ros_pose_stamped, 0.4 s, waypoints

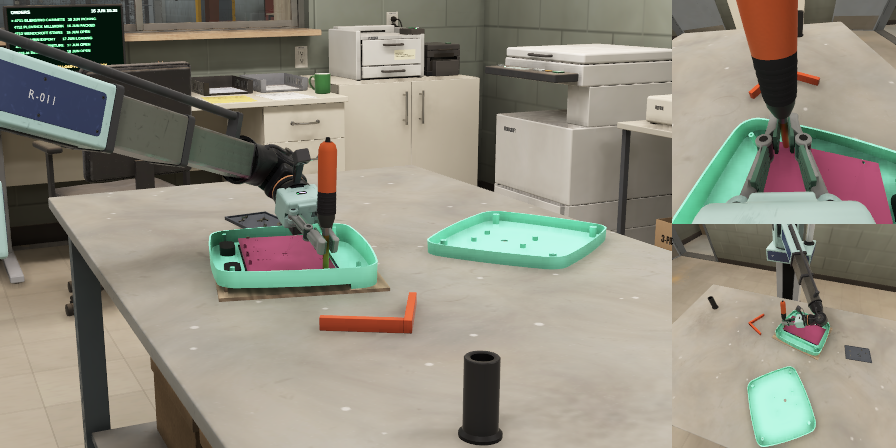R 660 159 77, 3 -93 -37, -100 -2 -3, 9. Base. Camera 56 -1239 473, 40 89 -23, 91 -41 -1
pose: {position: {x: 0.6603, y: 0.1591, z: 0.0772}, orientation: {x: 0.585, y: -0.587, z: 0.407, w: 0.384}}
gripper: {position: 0.0093}
base: {forward: 0.0000, left: 0.0000, turn_left: 0.000}

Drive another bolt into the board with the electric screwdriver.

pose: {position: {x: 0.6598, y: 0.1595, z: 0.0772}, orientation: {x: 0.607, y: -0.560, z: 0.432, w: 0.363}}
gripper: {position: 0.0000}
base: {forward: 0.0000, left: -0.0001, turn_left: 0.000}
